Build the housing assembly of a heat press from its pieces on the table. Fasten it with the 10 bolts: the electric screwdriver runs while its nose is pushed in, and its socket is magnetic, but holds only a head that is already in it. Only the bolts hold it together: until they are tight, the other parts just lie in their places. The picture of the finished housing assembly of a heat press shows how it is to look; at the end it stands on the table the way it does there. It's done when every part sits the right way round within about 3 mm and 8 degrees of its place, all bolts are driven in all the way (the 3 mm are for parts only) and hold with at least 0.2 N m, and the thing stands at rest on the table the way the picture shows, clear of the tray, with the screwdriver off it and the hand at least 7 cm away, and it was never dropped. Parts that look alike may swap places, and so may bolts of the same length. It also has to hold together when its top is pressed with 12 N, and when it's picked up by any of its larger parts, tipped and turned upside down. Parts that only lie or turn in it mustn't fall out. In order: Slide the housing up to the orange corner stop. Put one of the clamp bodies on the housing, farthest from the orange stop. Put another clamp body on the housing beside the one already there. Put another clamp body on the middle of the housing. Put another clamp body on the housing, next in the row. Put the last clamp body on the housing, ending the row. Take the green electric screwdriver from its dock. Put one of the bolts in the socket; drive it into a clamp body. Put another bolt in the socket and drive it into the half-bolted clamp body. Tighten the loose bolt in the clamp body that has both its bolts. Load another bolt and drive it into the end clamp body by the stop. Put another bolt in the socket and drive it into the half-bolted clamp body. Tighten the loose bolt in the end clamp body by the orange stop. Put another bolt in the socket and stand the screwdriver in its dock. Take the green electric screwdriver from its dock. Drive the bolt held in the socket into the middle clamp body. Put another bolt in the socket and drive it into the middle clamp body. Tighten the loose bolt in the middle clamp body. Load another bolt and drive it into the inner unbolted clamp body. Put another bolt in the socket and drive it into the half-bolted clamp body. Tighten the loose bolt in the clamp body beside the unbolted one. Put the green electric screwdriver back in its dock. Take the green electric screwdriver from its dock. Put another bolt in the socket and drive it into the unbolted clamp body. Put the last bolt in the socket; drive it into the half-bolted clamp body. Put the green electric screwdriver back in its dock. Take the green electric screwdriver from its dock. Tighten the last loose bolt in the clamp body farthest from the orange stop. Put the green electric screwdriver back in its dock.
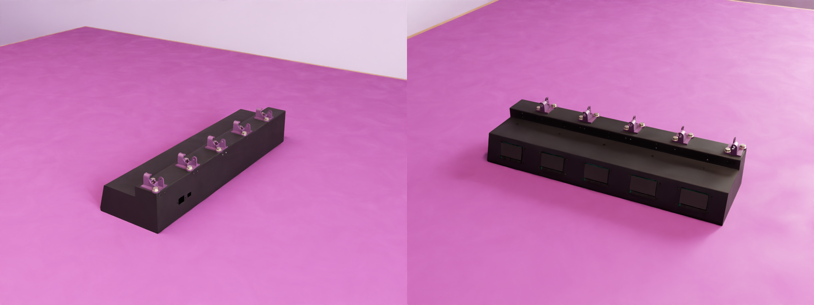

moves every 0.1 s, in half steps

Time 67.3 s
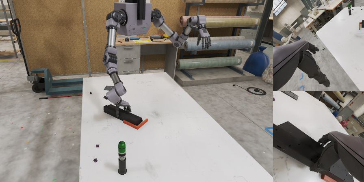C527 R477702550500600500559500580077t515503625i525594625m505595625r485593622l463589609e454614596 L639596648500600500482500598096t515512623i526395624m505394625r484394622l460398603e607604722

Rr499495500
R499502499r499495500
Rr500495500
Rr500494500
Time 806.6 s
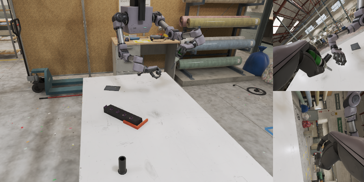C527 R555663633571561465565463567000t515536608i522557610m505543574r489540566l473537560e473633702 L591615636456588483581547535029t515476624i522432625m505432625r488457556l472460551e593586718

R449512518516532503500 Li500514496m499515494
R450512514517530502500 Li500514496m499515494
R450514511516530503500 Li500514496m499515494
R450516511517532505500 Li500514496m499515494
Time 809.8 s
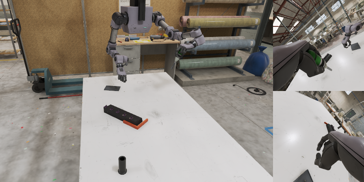C527 R473686655493599493542496409000t515536608i522557610m505543574r489540566l473537560e436637755 L591615636456588483581547535029t515476624i522432625m505432625r488457556l472460551e593586718

Li500514496m499515494
Li500514496m499515494
Li500514496m499515494
Li500514496m499515494
Li500514496m499515494
Li500514496m499515494
Li500514496m499515494
Li500514496m499515494
Li500514496m499515494
Li500514496m499515494
Li500514496m499515494
Li500514496m499515494
Li500514496m499515494
R500504500 Li500514496m499515494
R500514500 Li500514496m499515494
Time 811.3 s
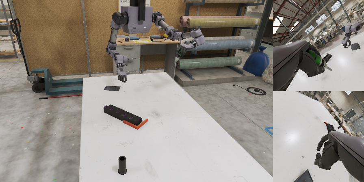C527 R473686654492599493542496409000t515536608i522557610m505543574r489540566l473537560e436637755 L591615636456588483581547535029t515476624i522432625m505432625r488457556l472460551e593586718

R500526500 Li500514496m499515494
R499544499 Li500514496m499515494
R498556496 Li500514496m499515494
R501560496 Li500514496m499515494
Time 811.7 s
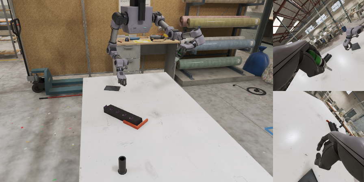C527 R473697654492599493542497409000t515536608i522557610m505543574r489540566l473537560e438637754 L591615636456588483581547535029t515476624i522432625m505432625r488457556l472460551e593586718

R503554497500502500500 Li500514496m499515494
R503540500 Li500514496m499515494
R503524500 Li500514496m499515494
R503512500 Li500514496m499515494
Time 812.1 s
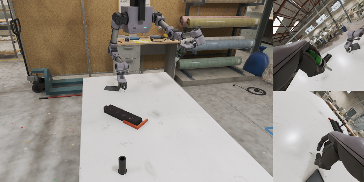C527 R474704654492599493542497409000t515536608i522557610m505543574r489540566l473537560e440638753 L591615636456588483581547535029t515476624i522432625m505432625r488457556l472460551e593586718

Li500514496m499515494
Li500514496m499515494
Li500514496m499515494
Li500514496m499515494
Li500514496m499515494
Li500514496m499515494
Li500514496m499515494
Li500514496m499515494
Li500514496m499515494
Li500514496m499515494
Li500514496m499515494
Li500514496m499515494
Li500514496m499515494
Li500514496m499515494
R503504500 Li500514496m499515494
R507512504 Li500514496m499515494
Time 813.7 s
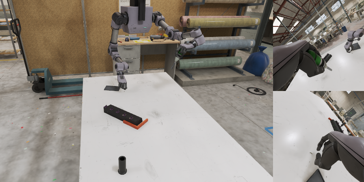C527 R474705654492599493542497409000t515536608i522557610m505543574r489540566l473537560e441638753 L591615636456588483581547535029t515476624i522432625m505432625r488457556l472460551e593586718

R512520505 Li500514496m499515494
R512526505 Li500514496m499515494
R509522502 Li500514496m499515494
R504516501 Li500514496m499515494
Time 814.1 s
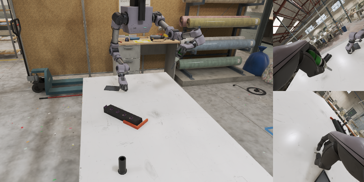C527 R476710655492599493542497409000t515536608i522557610m505543574r489540566l473537560e444639753 L591615636456588483581547535029t515476624i522432625m505432625r488457556l472460551e593586718

Li500514496m499515494
Li500514496m499515494
Li500514496m499515494
Li500514496m499515494
Li500514496m499515494
Li500514496m499515494
Li500514496m499515494
Li500514496m499515494
R500502500 Li500514496m499515494
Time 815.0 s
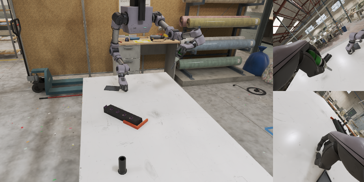C527 R476710655492599493542497409000t515536608i522557610m505543574r489540566l473537560e444639753 L591615636456588483581547535029t515476624i522432625m505432625r488457556l472460551e593586718

R500504500 Li500514496m499515494
Li500514496m499515494
Li500514496m499515494
R499500499 Li500514496m499515494
R499502499 Li500514496m499515494
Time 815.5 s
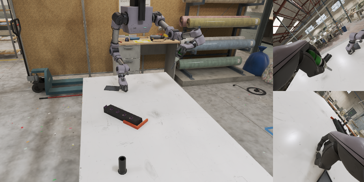C527 R476711655492599493542497409000t515536608i522557610m505543574r489540566l473537560e444639753 L591615636456588483581547535029t515476624i522432625m505432625r488457556l472460551e593586718

Li500514496m499515494
R500502500 Li500514496m499515494
Li500514496m499515494
R500502500 Li500514496m499515494
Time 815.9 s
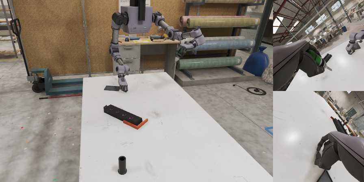C527 R476711655492599493542497409000t515536608i522557610m505543574r489540566l473537560e444639753 L591615636456588483581547535029t515476624i522432625m505432625r488457556l472460551e593586718

R503502500 Li500514496m499515494
R503502500 Li500514496m499515494
Li500514496m499515494
R500502500 Li500513496m499515494
R500504500 Li500513496m499515494
Lt503469489i500514496m499515494
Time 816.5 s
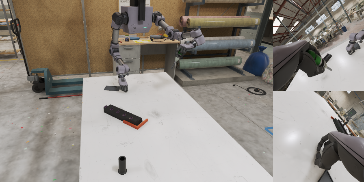C527 R476712655492599493542497409000t515536608i522557609m505543574r489540566l473537560e445639753 L591615636456588483581547535029t515476624i522432625m505432625r488457556l472460551e593586718

R500500500 Li500514496m499515494
Li500514496m499515494
Li500514496m499515494
Li500514496m499515494
Li500514496m499515494
Li500514496m499515494
Lt503468489i500514497m499515494
Rt500499501 Li500514497m499515494
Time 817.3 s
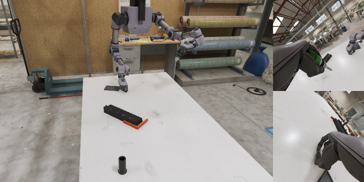C527 R476712655492599493542497409000t515536608i522557609m505543574r489540566l473537560e445639753 L591615636456588483581547535029t514476624i522432625m505432625r488457556l472460551e593586718

Li500514496m499515494
Lt504470490i500513496m499515494
R500502500t500500501i500499500 Lt504472491i500512496m499514494
Rt500504500i500496500 Lt504473492i500512497m499513495
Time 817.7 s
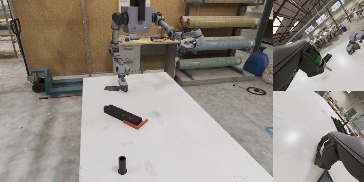C527 R476712655492599493542497409000t516536608i522557610m505543574r489540566l473537560e445639753 L591615636456588483581547535029t514476624i522432625m505432626r488457556l472460551e593586718

Ri500495500 Lt504472491i500512497m499514495
Rt500504500i500495500 Lt503471490i500513496m499514494
Rt500503500i500501500 Lt503470489i500513496m499514494
Rt500500499i500499499m500500499r500500499l500500499 Lt504467488i500515496m499516494
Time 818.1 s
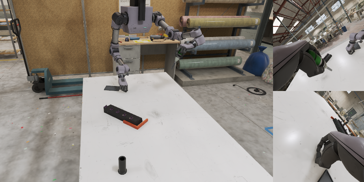C527 R476712655492599493542497409000t515540608i521552609m505543574r489540566l473537560e445639753 L591615636456588483581547535029t514476624i522432625m505432625r488457556l472460551e593586718

Rt500500499i500499499m500500497r500500497l500500498 Lt505463486i500517495m499518493
Rt500500499i500497499l500500497 Lt505463485i500517495m499518492
Rm500500497r500500497 Li500517495m499518492
Rm500500497r500501498l500500498 Lt504465487i500516495m499517493
